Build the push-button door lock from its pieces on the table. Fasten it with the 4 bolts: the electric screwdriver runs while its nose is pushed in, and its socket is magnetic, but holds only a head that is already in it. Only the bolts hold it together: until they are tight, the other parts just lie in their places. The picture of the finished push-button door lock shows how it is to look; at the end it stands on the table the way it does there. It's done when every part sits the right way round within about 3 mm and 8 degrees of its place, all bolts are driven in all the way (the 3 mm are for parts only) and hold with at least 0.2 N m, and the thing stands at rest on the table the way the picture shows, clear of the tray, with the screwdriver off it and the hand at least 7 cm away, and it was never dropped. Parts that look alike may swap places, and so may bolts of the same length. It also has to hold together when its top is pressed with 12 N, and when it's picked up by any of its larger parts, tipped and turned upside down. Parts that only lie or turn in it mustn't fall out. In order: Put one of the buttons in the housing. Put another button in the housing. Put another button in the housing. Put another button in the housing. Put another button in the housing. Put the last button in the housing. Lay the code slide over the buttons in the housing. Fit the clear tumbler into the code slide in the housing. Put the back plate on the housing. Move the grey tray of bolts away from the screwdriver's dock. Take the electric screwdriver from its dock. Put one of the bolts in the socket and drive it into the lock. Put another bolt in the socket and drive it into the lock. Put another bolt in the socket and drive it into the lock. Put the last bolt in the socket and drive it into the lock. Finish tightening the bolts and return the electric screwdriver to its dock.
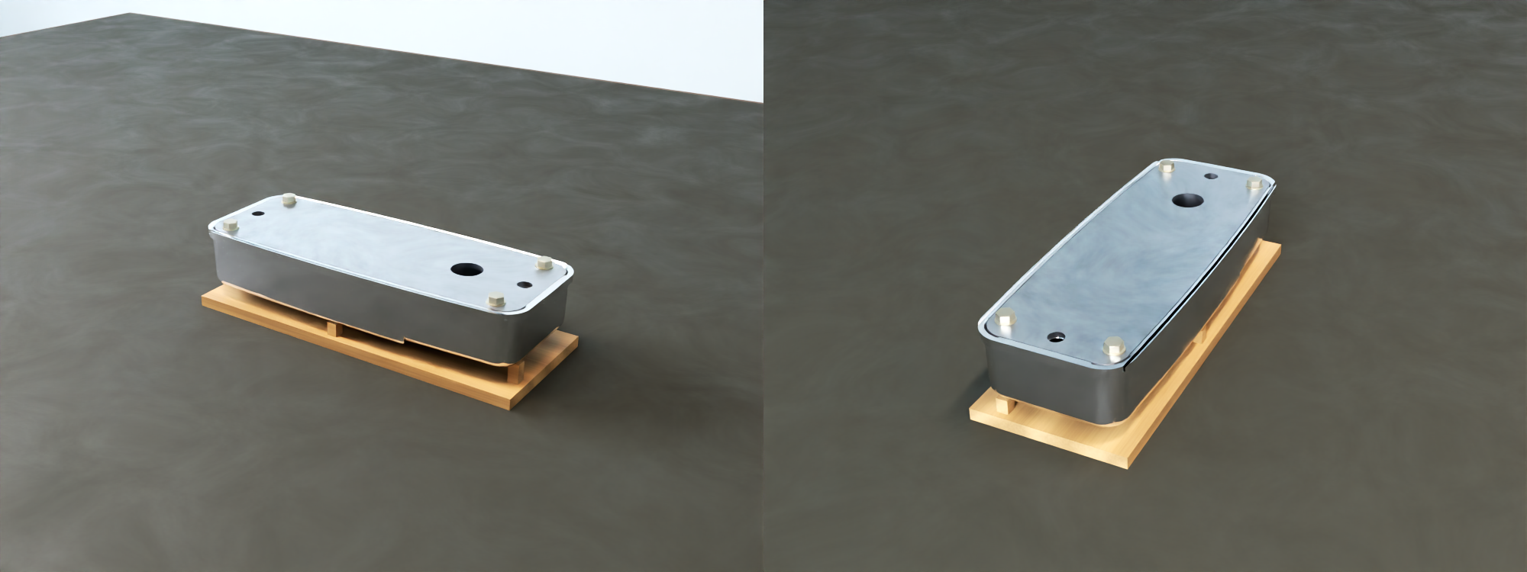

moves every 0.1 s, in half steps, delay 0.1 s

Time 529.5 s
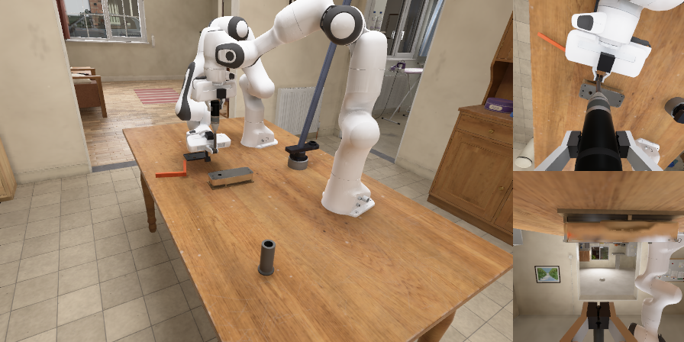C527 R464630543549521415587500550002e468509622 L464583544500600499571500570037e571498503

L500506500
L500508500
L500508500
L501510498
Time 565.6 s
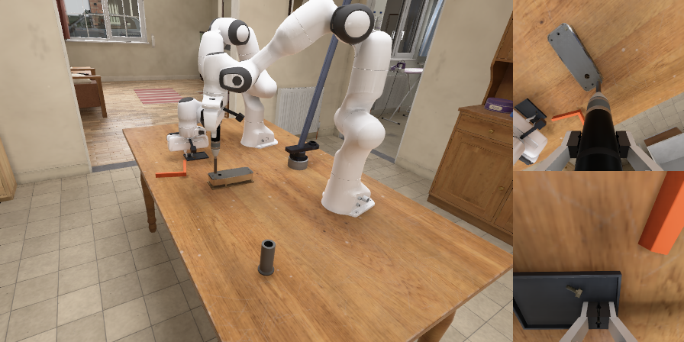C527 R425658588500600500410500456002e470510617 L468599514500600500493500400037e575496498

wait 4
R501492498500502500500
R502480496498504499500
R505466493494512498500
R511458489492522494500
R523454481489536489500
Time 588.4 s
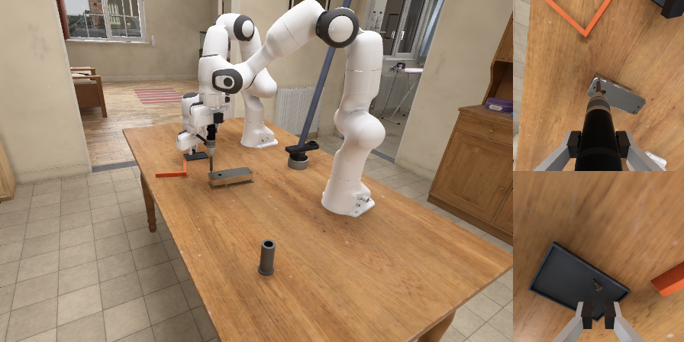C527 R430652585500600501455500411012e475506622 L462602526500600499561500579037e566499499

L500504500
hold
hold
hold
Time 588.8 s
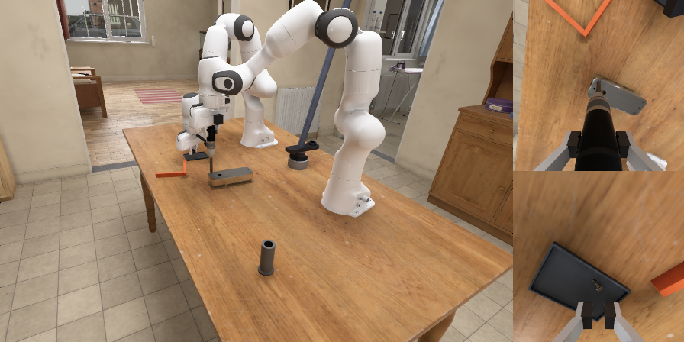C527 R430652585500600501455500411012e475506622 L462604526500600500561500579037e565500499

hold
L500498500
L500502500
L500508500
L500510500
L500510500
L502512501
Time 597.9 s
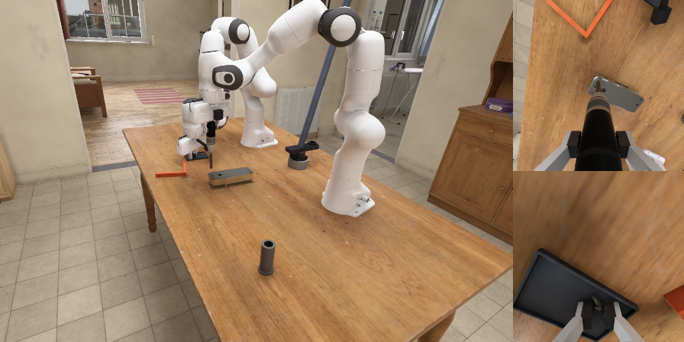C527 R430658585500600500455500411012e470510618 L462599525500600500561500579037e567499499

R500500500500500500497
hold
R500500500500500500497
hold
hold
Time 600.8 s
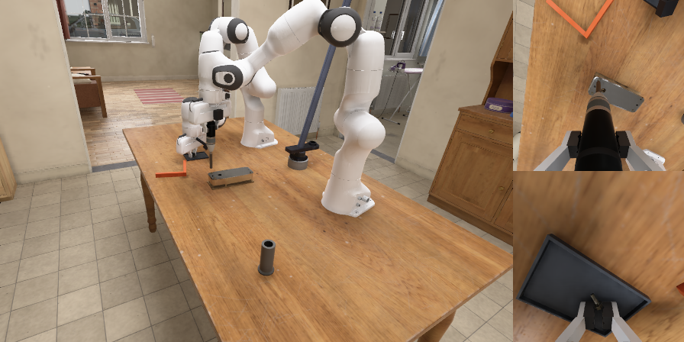C527 R429658589500600500455500411008e469509620 L462599525500600500561500579037e567499499

Re486500518
R500500500500500500506
hold
hold
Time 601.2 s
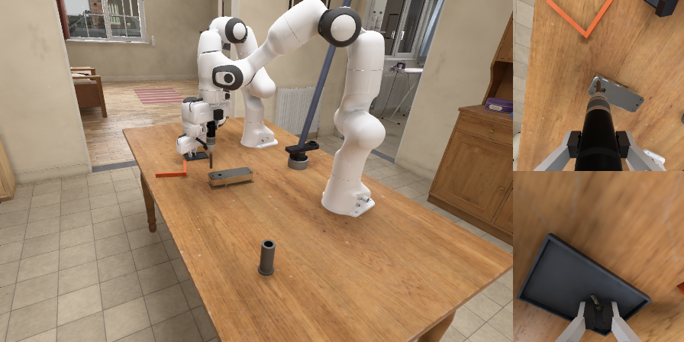C527 R429658589500600500455500411008e467509622 L462599525500600500561500579037e567499499

hold
hold
hold
R502494501500498500500
R502486501500496500500
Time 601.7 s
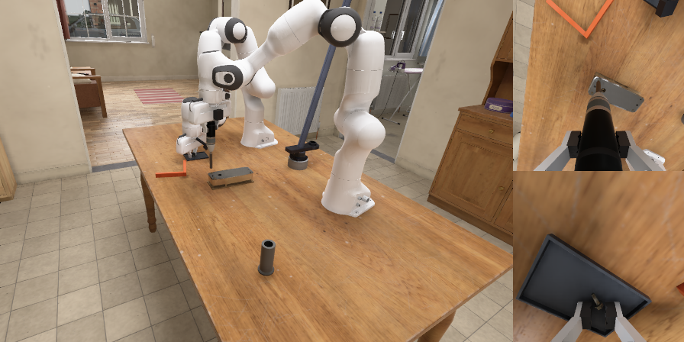C527 R429658589500600500455500411014e467509622 L462599525500600500561500579037e567499499

R503482499500488500500
R507484499500478500500
R510488498500470500500
R512490498500466500500
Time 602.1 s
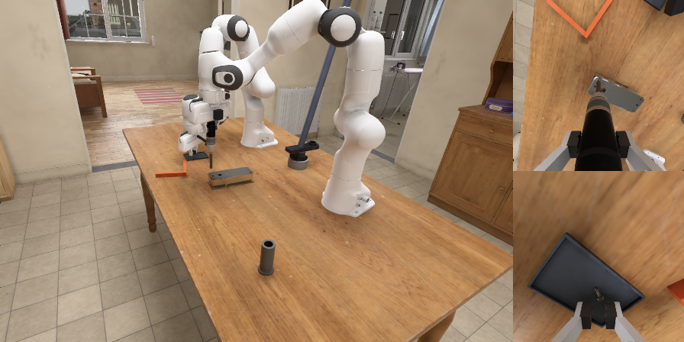C527 R430654589500600500466500406014e470507625 L462599525500600500561500579037e567499499

R512492498500464500500
R512492498500464500500
R512494498500466500500
R511492500500468500500
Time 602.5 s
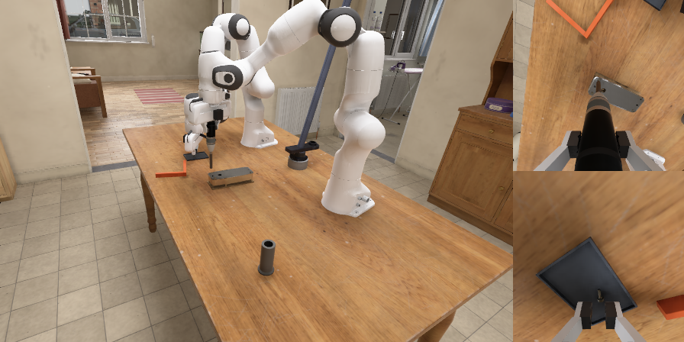C527 R432653589500600500492500400014e471505627 L462599525500600500561500579037e567499499

R508494501498478499500
R504498500498490499500
hold
R500500500
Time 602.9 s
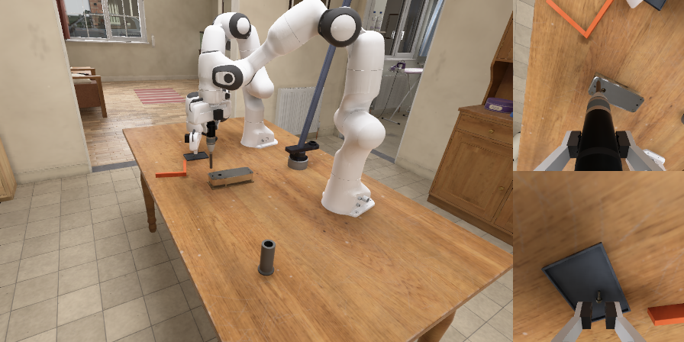C527 R434652589500600499506499400014e472505629 L462599525500600500561500579037e567499499

hold
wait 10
R500504500500500500503
R500518500502498501500
R501530498502496501500
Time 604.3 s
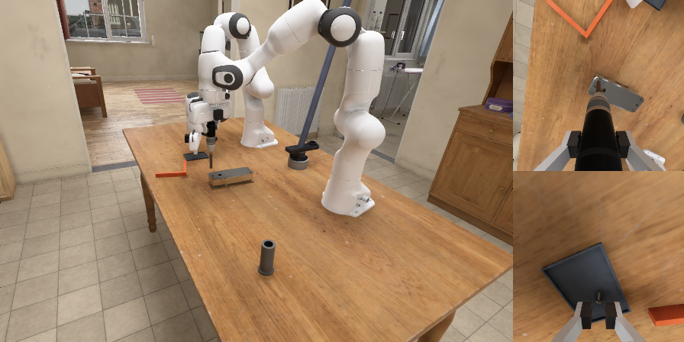C527 R434652589500600499506499400014e471505629 L462599525500600500561500579037e567499499

R500528500502496501495
R500520500
hold
hold
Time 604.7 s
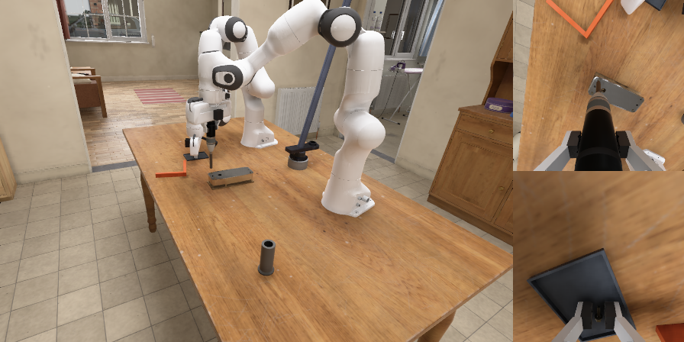C527 R434658589500600501508501400012e468508624 L462599525500600500561500579037e567499499

hold
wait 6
R500500500500502500496
hold
R500500500500500500500
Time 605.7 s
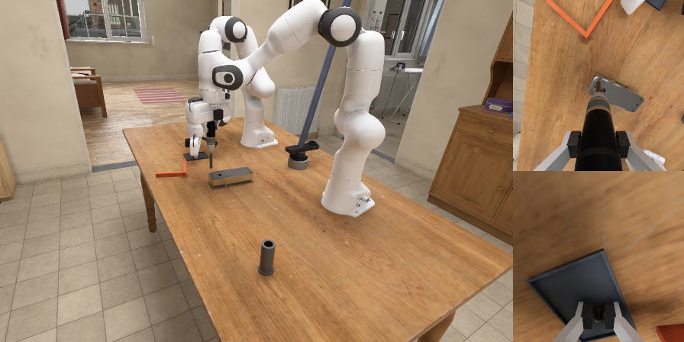C527 R434658589500600500507500400008e467508624 L462599525500600500561500579037e567499499

hold
R498500499
hold
R498500499
R496500500
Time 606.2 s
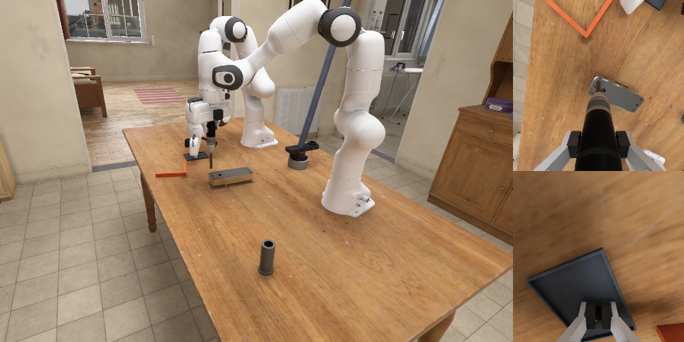C527 R434658589500600500507500400006e467509624 L462599525500600500561500579037e567499499

R496500500
hold
R498500499
hold
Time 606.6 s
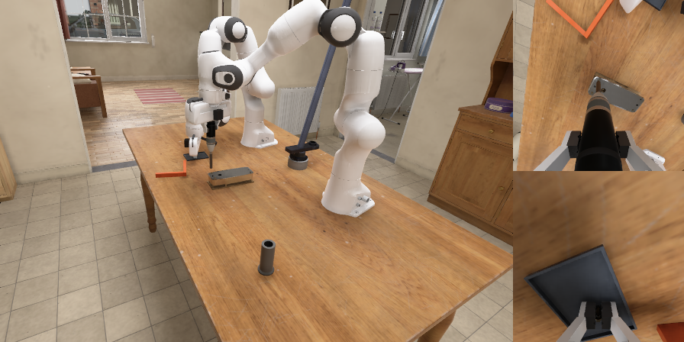C527 R433658588500600500507500400006e467509624 L462599525500600500561500579037e567499499

hold
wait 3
R500500500500500500494
hold
hold
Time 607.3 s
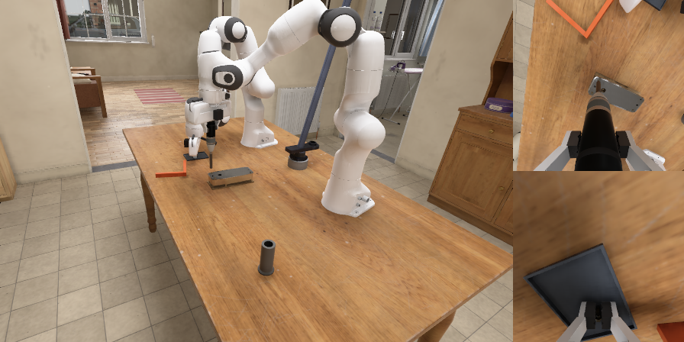C527 R433658588500600500507500400003e467509624 L462599525500600500561500579037e567499499

hold
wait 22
R500494500
R500480500500502500500
R502462496498508499500
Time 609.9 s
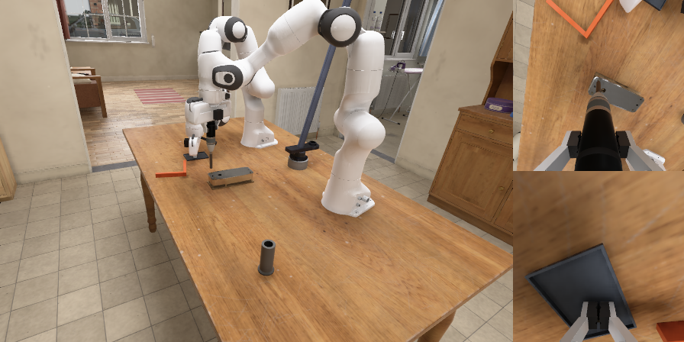C527 R433657588500600500507500400002e467508624 L462599525500600500561500579037e567499499

R501444492495516496500
R501428483492526492500
R502416475490540492500
R509414469488552486500
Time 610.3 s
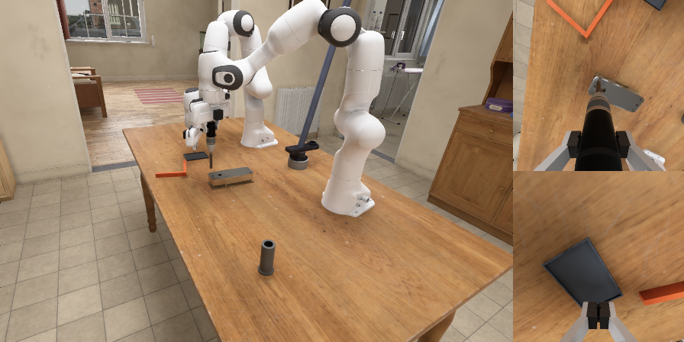C527 R433644586502600496492496400002e475502632 L462599525500600500561500579037e567499499

R516418466487560484500
R523426466487564479500
R527432466488566478500
R528444468489566474500
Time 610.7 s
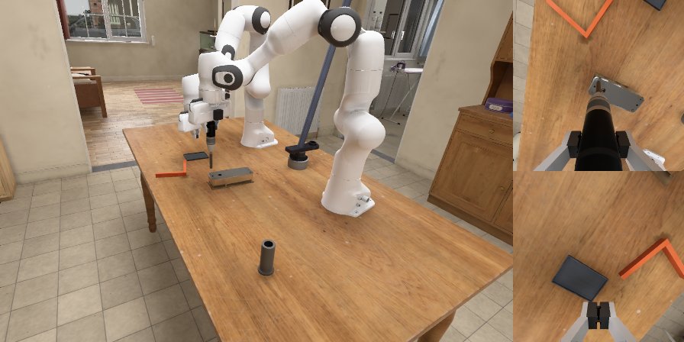C527 R437627579510598484448491415002e493496637 L462599525500600500561500579037e567499499

R532458470490564472500
R531470472491564470500
R530478474492564468500
R530486476493564465500
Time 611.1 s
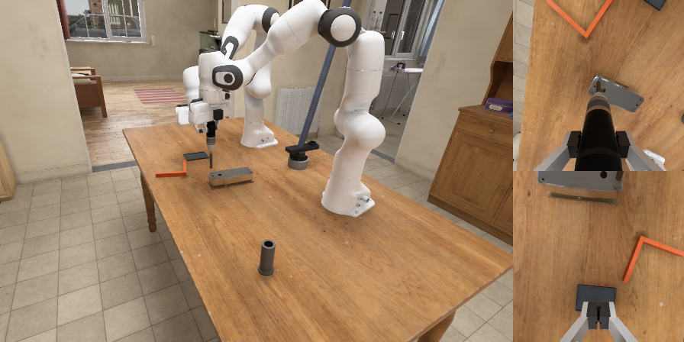C527 R443619573518594470413501451002e504494640 L462599525500600500561500579037e567499499

R532492476496562464500
R532496474496560462500
R528502475497558460500
R525506476498556458500
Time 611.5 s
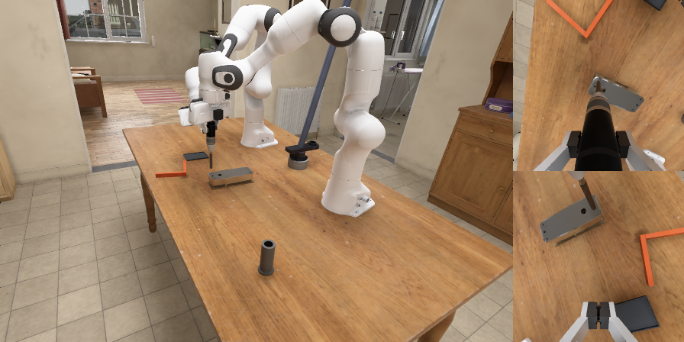C527 R449617569525588459403522490002e506494641 L462599525500600500561500579037e567499499

R523506475499556456500
R522506472501554455500
R522510474503552451500
R521514476504550450500
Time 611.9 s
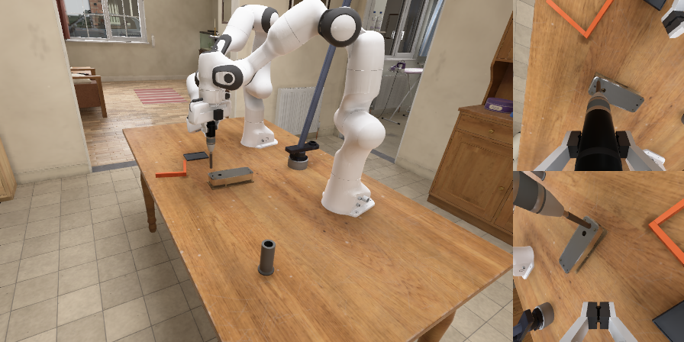C527 R455619562533577446424555533002e502495639 L462599525500600500561500579037e567499499

R518514477504550450500
R518514477504546448500
R518514477505544446500
R516514478509542443500
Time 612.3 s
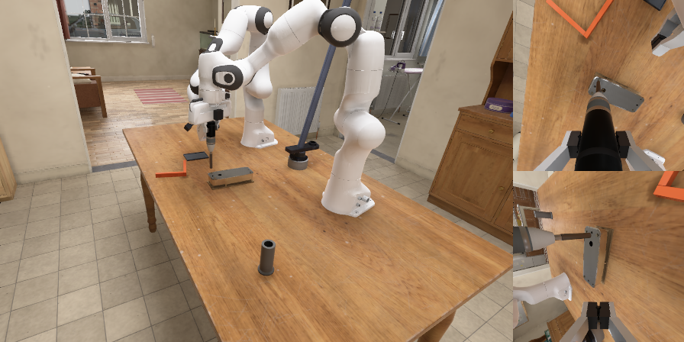C527 R459622557539565435467576556002e495496637 L462599525500600500561500579037e567499499

R515514480509540443500
R514514482509538441500
R516514483510536439500
R515514485510534439500 L503490503
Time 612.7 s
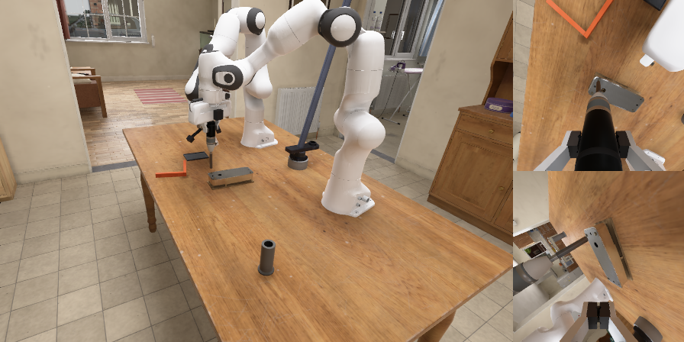C527 R462625553544552427520574565002e486498633 L462599525500600500561500579037e567499499

R515514485511532437500 L507476514500504500500
R513512484512528436500 L515458526500508500500
R513510484512526436500 L523444538500508500500
R512510486514524436500 L527436544500510500500
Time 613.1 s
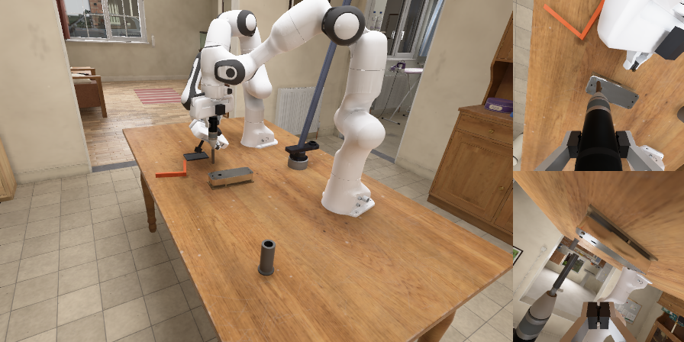C527 R465628549548538420564547561002e477502630 L464593529500600500564500577037e570498500

R512508486513520438500 L526434548500512500500
R510504487510516446500 L519444547500512500500
R508502490507514457500 L512464548500512500500
R507502494505510472500 L506484542501510498500
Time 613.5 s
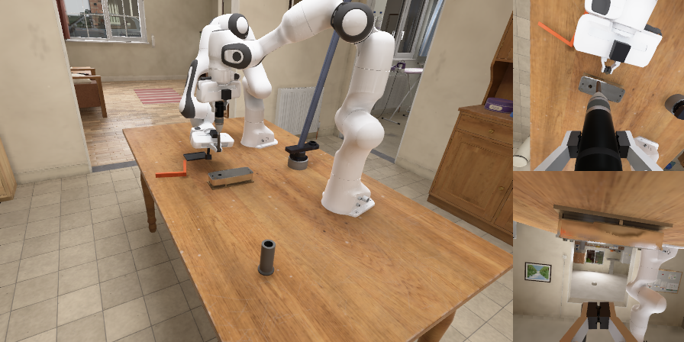C527 R468630546549524416585508552002e468507628 L469581539499600500570500572037e578496502

R503502497502504486500 L500500530501506498500
L496506520
L498504510
hold
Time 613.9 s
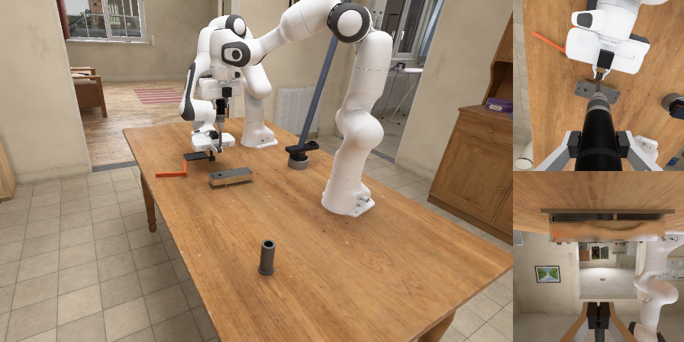C527 R469630546549520415587499549002e465508627 L469581545500600500573500569037e576496503

hold
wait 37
L497500501
L493504506
L492508508
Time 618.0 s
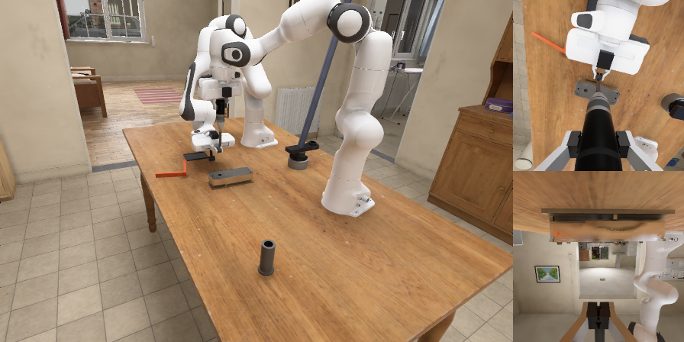C527 R468630546548521415587499549002e465508627 L469581545500600500573500569037e576496503

R500498500 L496508505
L499508502
L500508500
L500508500
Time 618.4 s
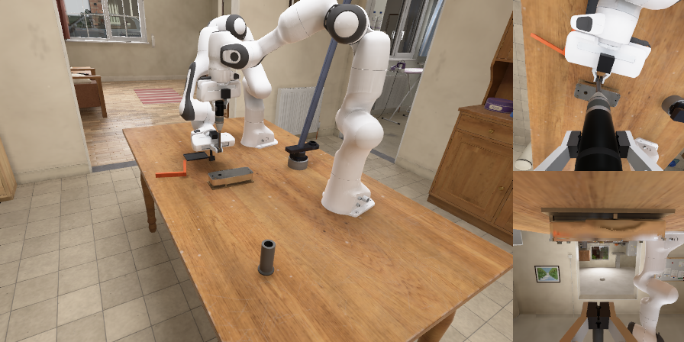C527 R468630546548521415587499549002e466508628 L468583546500600500573500569037e574497503

L501508498
L501510498
L501512498
L500510500
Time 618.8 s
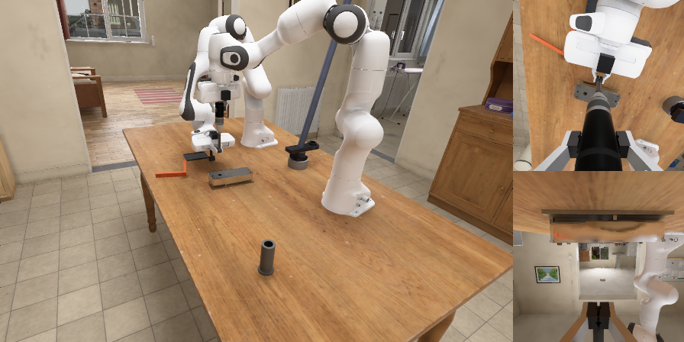C527 R468630546548521415587499549002e465508627 L468585546500600500573500569037e574497503

hold
hold
R500496500
L501504498
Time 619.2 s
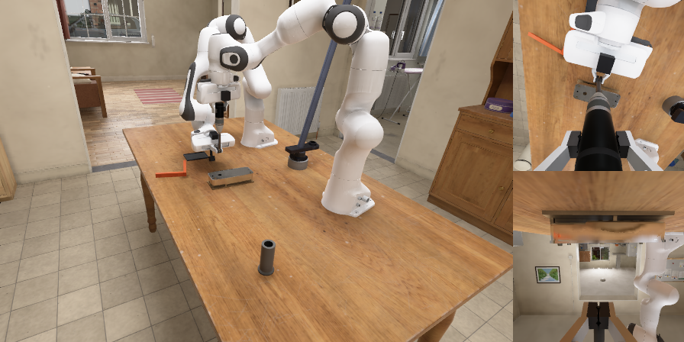C527 R468630546548521415587499549002e466508627 L468585546500600500572500569037e573497503

L501500498
L501498498
hold
hold
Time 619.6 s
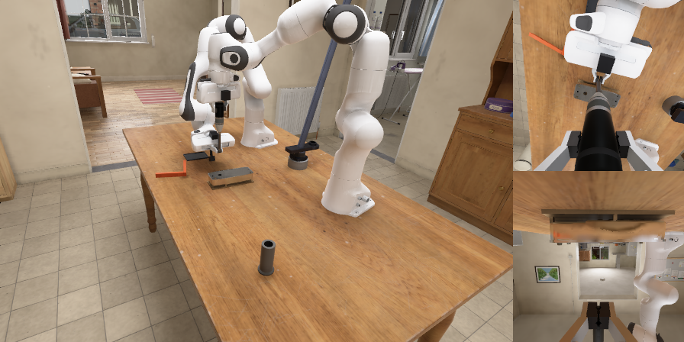C527 R468630546548521415587499549002e465508627 L468584546500600500573499569037e574497503

hold
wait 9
L500500500
L501494498
L502490496
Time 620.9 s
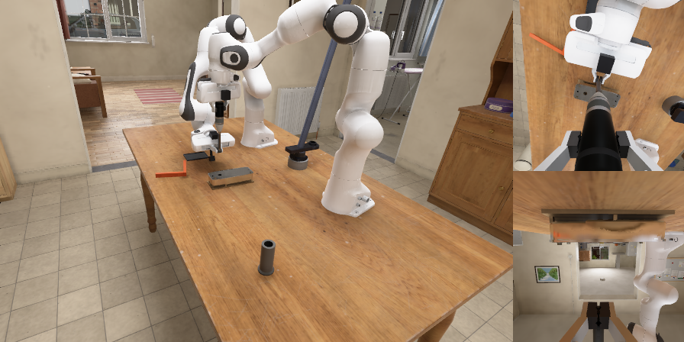C527 R469630546548521415587499549002e465508627 L468584546500600500573499569037e574497503

L503484493
L503484493
L504490495
L503496499
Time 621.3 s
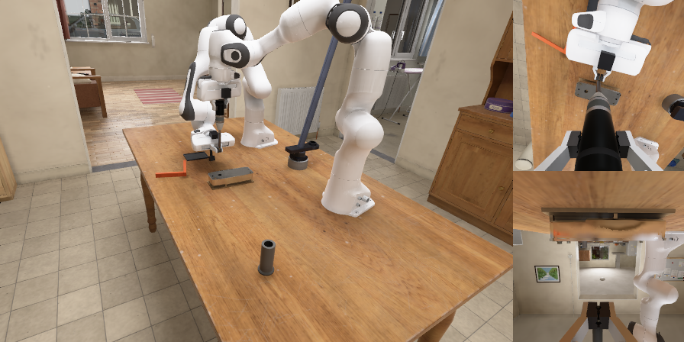C527 R468630546548520415587499549002e466508628 L469582545500600500573500569037e576496503

hold
hold
hold
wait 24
R500500500493500497500
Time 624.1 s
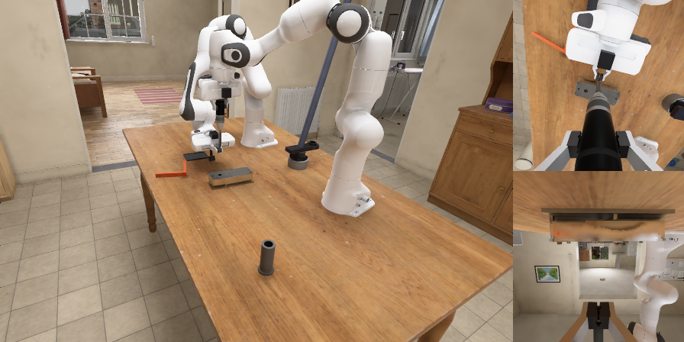C527 R468630546548521415587499549002e466508628 L469582545500600500573500569037e576496503

R500500500489500495500
hold
hold
R500500500
